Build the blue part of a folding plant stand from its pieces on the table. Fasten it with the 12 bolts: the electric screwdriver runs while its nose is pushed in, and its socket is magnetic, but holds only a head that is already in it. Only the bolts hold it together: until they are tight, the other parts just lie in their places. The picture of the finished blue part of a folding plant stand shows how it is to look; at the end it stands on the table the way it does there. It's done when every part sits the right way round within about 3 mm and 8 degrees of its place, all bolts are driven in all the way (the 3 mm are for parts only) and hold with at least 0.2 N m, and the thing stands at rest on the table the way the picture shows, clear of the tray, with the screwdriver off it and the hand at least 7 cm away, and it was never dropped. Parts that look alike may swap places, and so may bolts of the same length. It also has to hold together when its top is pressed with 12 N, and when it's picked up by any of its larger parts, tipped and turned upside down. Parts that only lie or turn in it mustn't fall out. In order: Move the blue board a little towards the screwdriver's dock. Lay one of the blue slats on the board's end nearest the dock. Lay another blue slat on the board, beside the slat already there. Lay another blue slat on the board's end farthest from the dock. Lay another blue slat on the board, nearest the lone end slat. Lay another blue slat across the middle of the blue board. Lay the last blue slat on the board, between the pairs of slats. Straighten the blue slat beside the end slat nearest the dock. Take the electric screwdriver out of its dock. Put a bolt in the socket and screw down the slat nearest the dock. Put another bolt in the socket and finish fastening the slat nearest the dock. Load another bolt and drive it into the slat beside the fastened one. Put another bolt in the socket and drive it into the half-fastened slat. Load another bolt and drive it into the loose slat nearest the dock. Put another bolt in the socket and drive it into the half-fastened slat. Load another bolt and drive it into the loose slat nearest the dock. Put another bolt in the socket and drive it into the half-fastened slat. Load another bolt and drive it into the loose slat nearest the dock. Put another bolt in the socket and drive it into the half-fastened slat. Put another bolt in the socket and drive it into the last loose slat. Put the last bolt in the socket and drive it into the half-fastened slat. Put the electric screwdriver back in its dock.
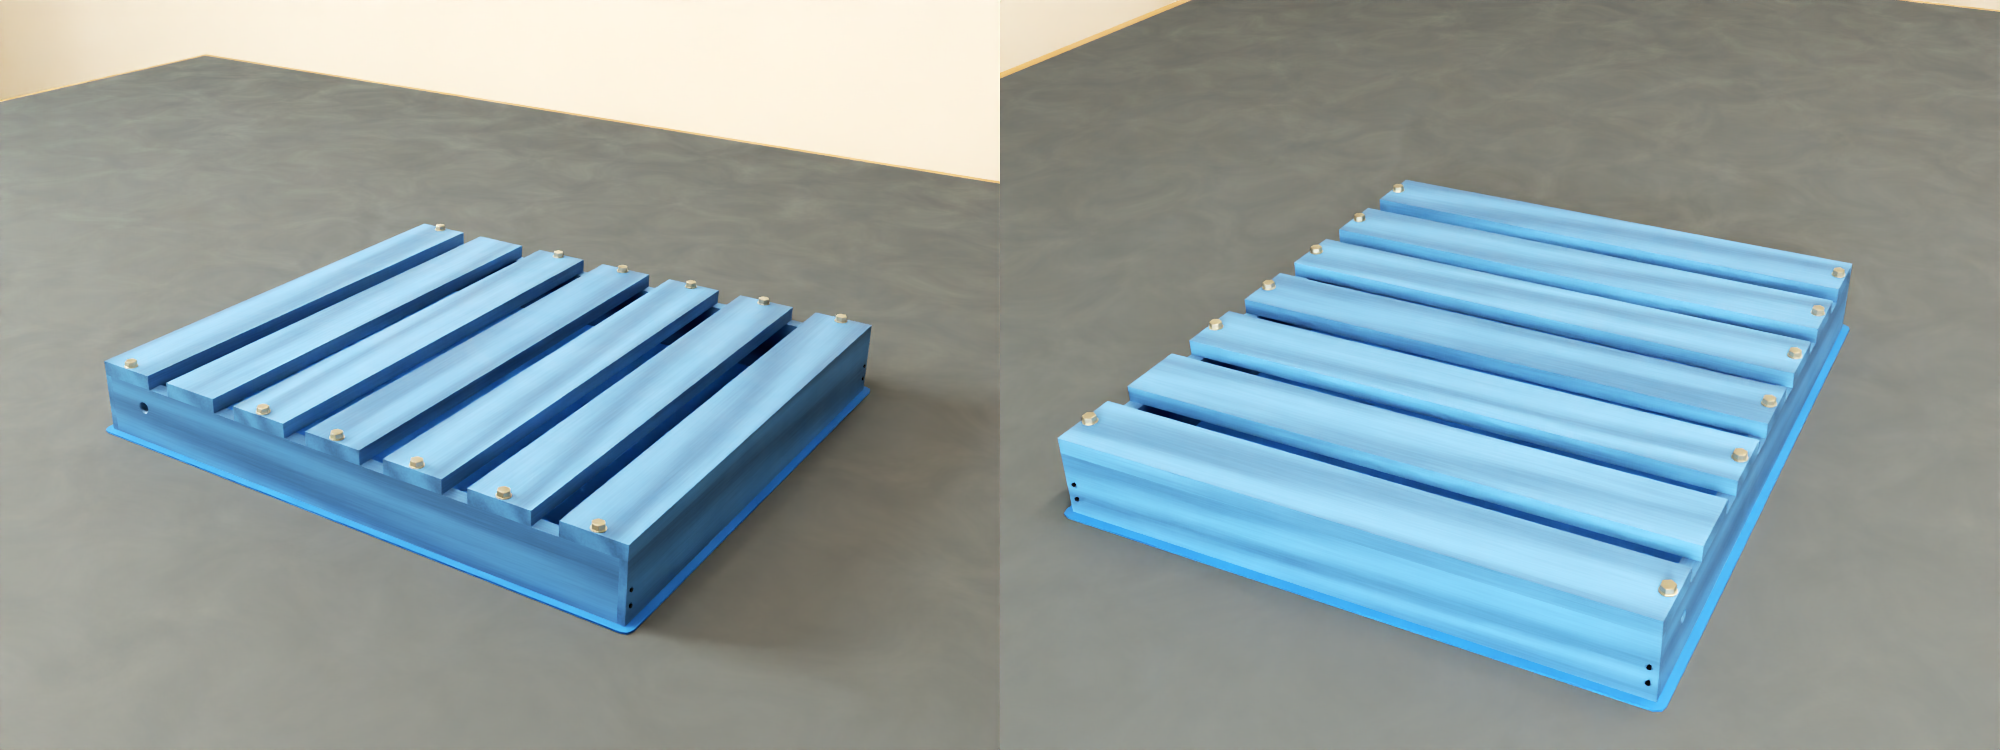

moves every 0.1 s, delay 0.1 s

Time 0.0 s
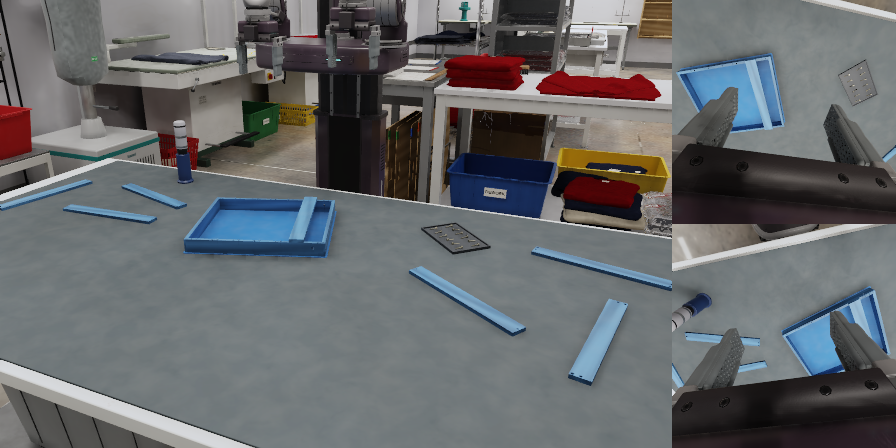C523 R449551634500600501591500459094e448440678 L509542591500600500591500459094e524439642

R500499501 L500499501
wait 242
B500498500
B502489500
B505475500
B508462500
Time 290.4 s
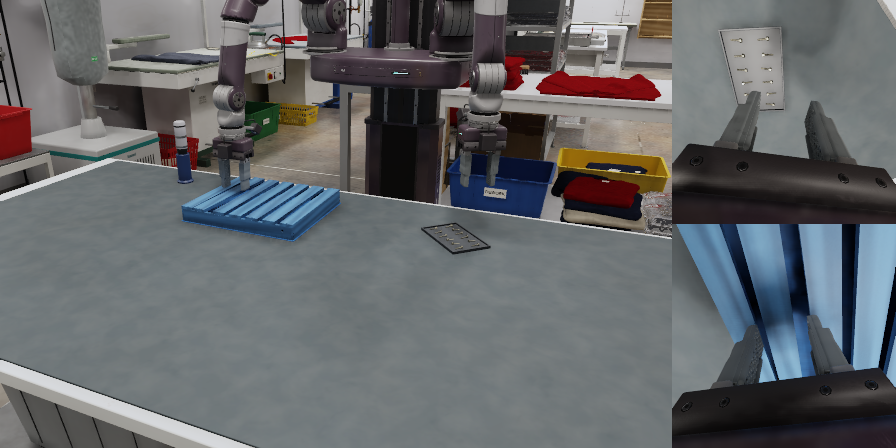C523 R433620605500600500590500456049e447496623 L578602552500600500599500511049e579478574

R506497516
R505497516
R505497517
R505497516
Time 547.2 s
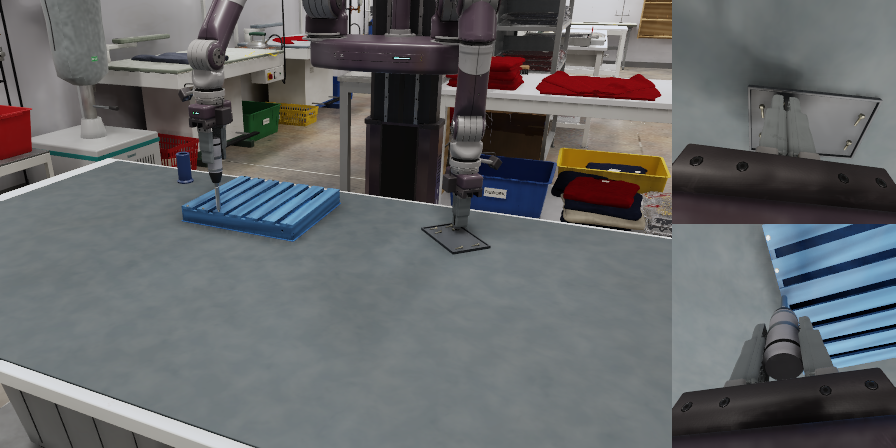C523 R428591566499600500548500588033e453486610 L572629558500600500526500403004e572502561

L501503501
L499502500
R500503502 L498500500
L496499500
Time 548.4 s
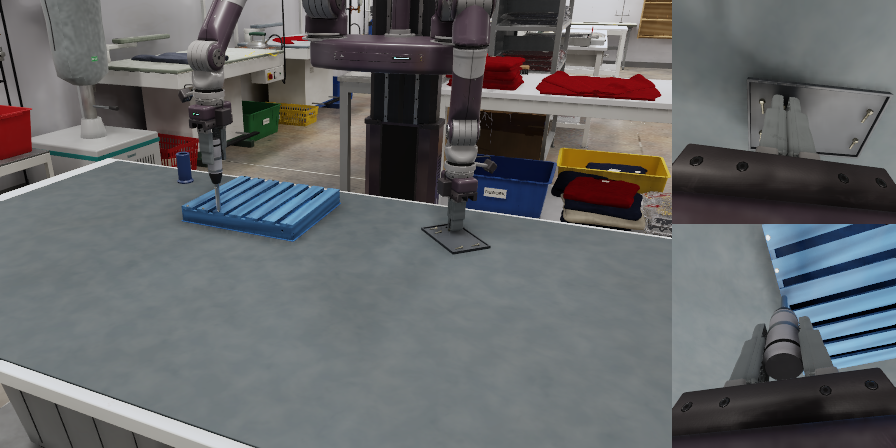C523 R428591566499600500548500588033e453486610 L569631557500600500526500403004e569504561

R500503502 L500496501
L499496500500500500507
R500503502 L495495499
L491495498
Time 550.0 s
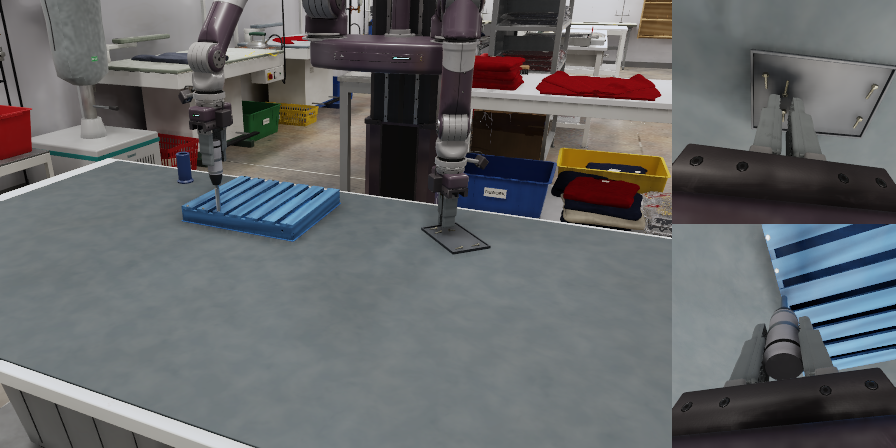C523 R428592566499600500548500588033e453486610 L563628555500600500526500403011e564501562

hold
hold
hold
hold
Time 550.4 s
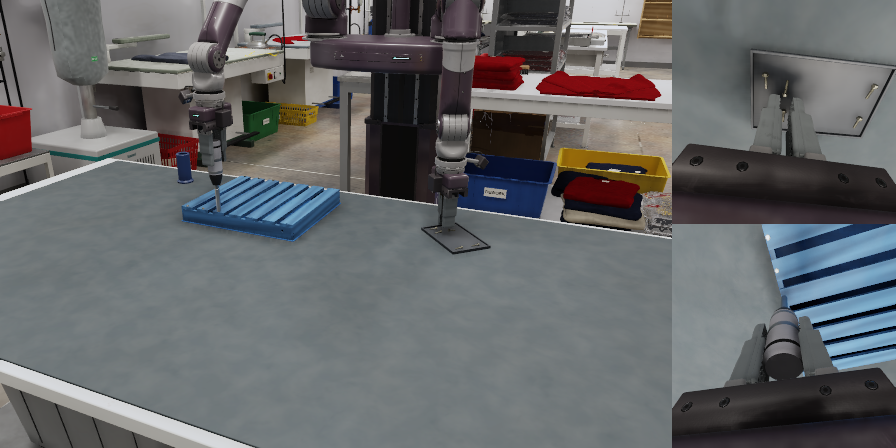C523 R428592566499600500548500588033e453486610 L563628555500600500526500403011e564501562

R500503501
hold
hold
R500503502
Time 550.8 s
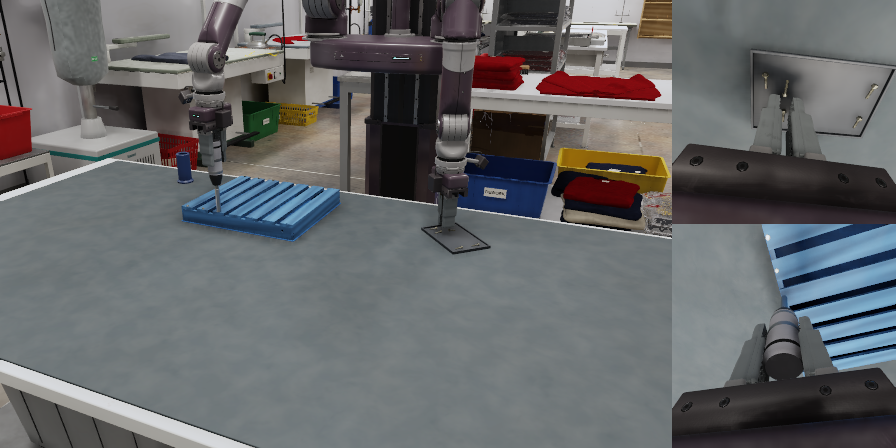C523 R428592566499600500547500588033e453487609 L563628555500600500526500403011e564501562

hold
hold
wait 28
L501500501
R500501501 L502500502
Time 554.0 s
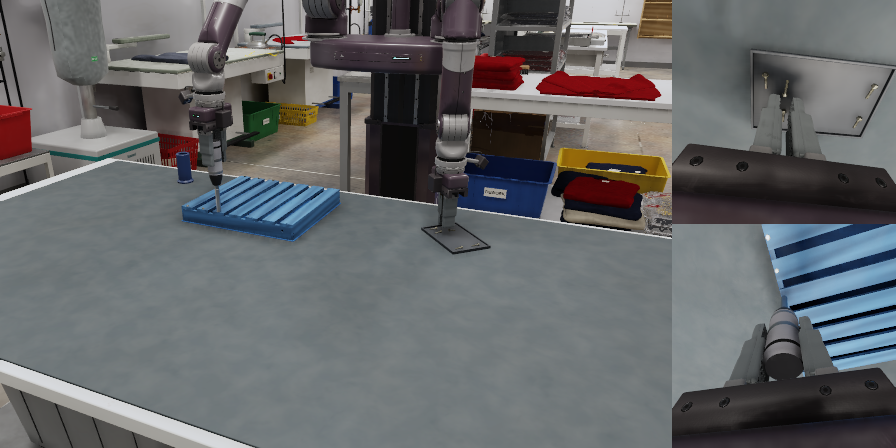C523 R428592566499600500548500588033e453487610 L563628555500600500526500403011e564501562

R500499501 L505501503
R500497502 L509502504
R501493502 L511503504
R503486501 L512503505
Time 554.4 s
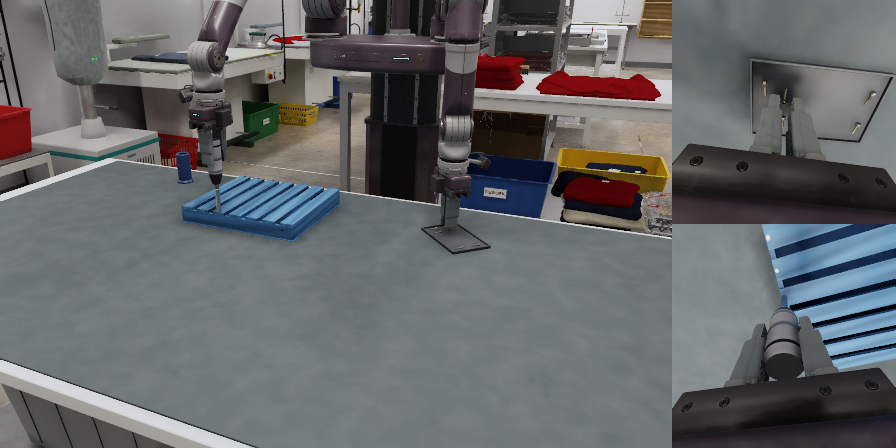C523 R428592566499600500548501588033e454485610 L566629556501600500526500403011e567502562

R508479501 L511503505
R517479501 L507504504
R526481500 L504504503
R534482499 L502504502
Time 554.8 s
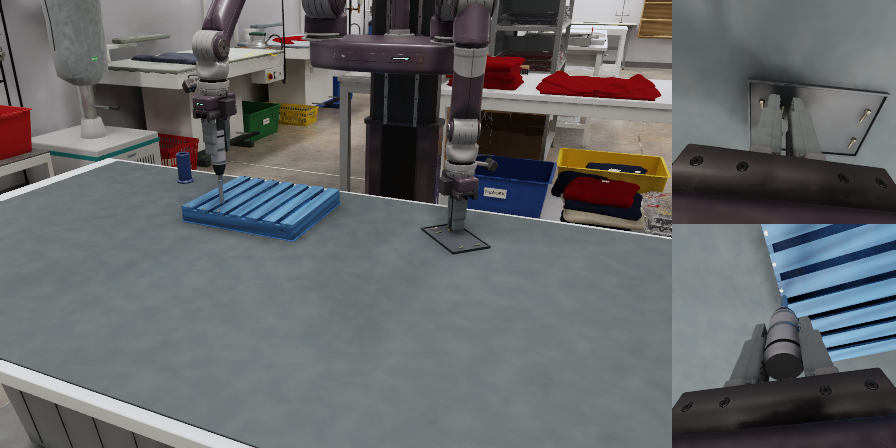C523 R433584566498600500548501588033e458477610 L570631557500600500526500403011e570504561

R541483499
R545485499 L500501501
R547486499
R549485499
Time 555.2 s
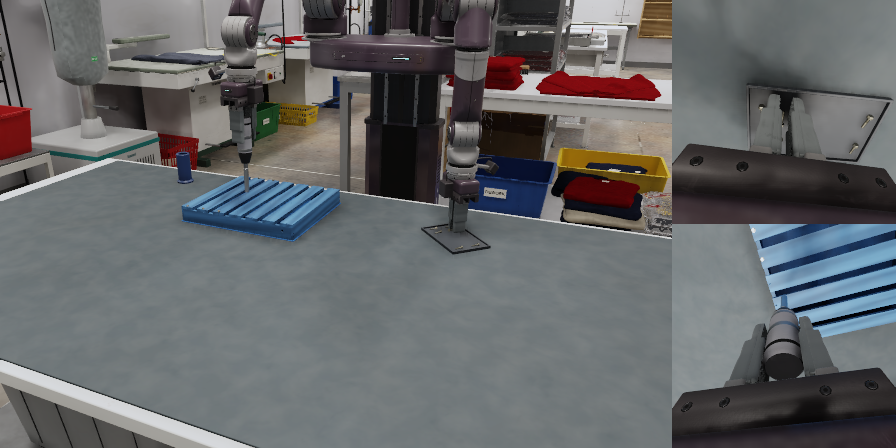C523 R452578565498600500548501588033e470468610 L570632557501600500526500403011e571505561

R549485499
R549485499
R548485499
R547485499
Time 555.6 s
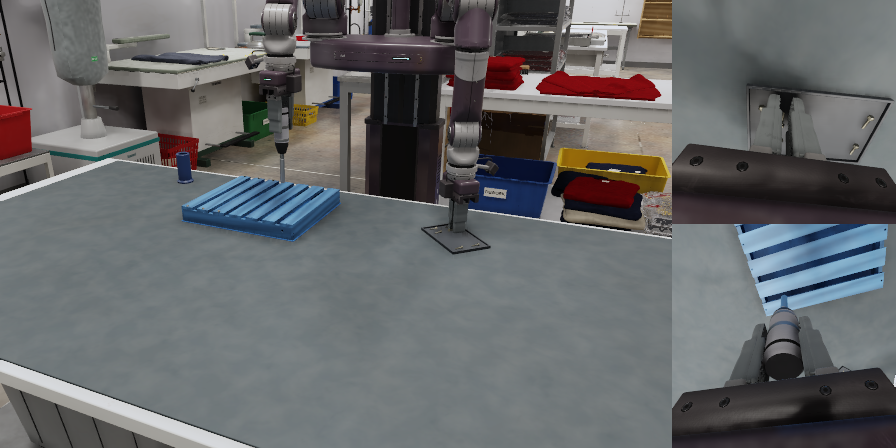C523 R473571564498600500548501588033e483462611 L570632557500600500526500403011e570505561

R544486500
R537488500
R528491500 L499499501
R518493500
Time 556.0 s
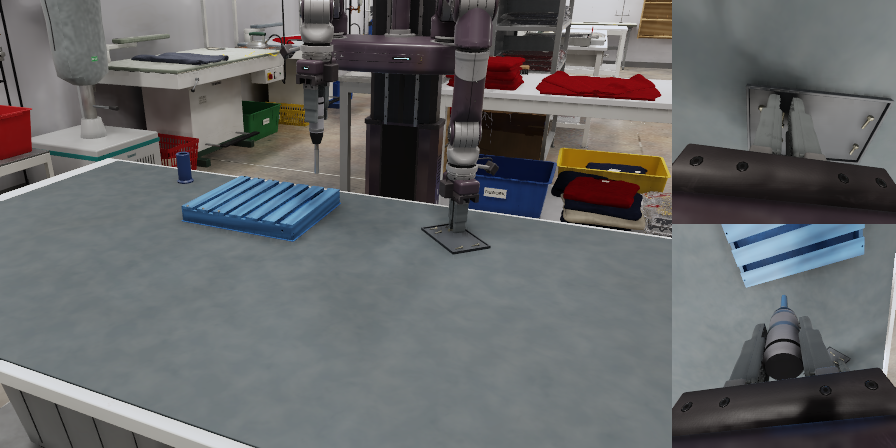C523 R491566563498600500548501588033e493459612 L570632557500600500526500403011e570505561

R510495500
hold
hold
L500499501
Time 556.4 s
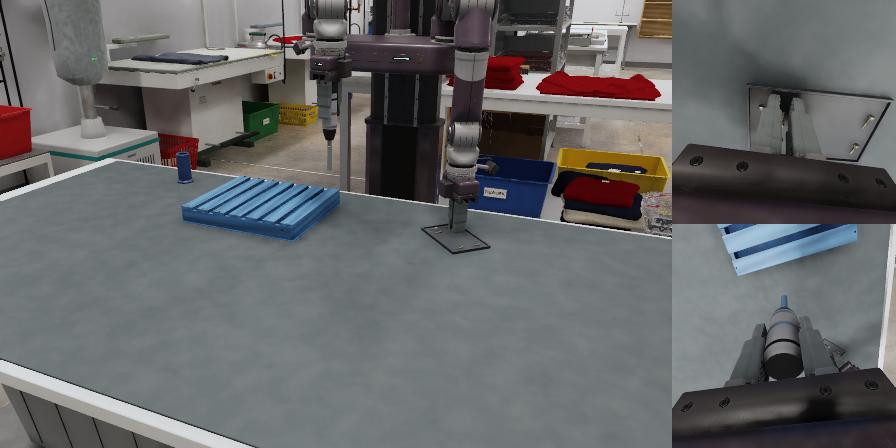C523 R495565563498600500548501588033e494459613 L570632557500600500526500403011e570505561

hold
hold
L500499501500500500488
hold
hold
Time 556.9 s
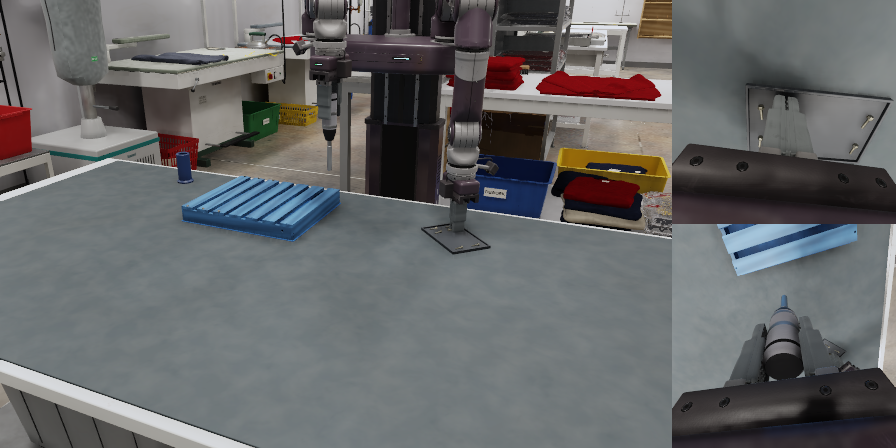C523 R495565563498600500548501588033e494459613 L570632557500600500526500403002e571505561

hold
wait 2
L499498501
L499495501
L499492501
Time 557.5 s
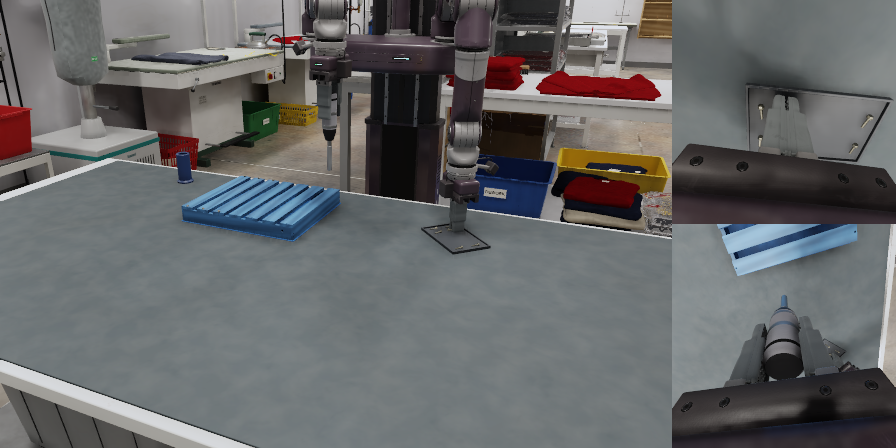C523 R495565563498600500548501588033e494459613 L570631557500600500526500403002e570504561

L500488501
L500487502
L499489502
L499492501
